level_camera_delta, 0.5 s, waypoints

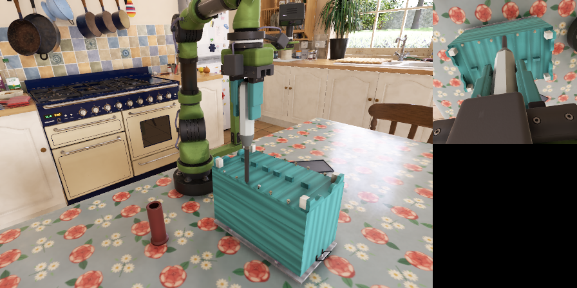R 55 147 518, 0 100 -1, -67 1 74, 32. Camera 500, -2 39 92, 100 5 0

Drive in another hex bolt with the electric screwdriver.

R500505500500500500469
